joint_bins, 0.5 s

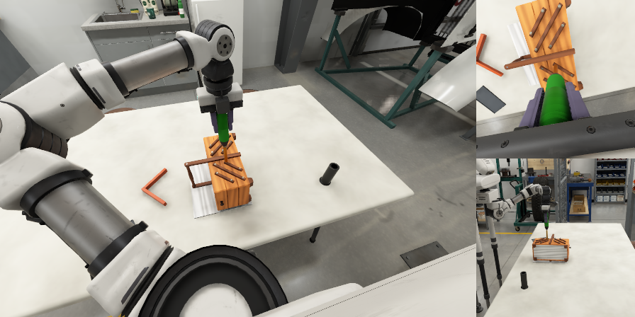R joints -48 112 76 109 65 94 -65, 665 -93 325, 0 -1 -100, -2 -100 1, 33. Torso joints 641. Base. Head -16 49. Camera 244 -21 670, 63 -18 -76, -27 -96 0

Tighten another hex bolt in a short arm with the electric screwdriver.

128 128 129 129 129 127 128 53 128 128 128 128 128 128
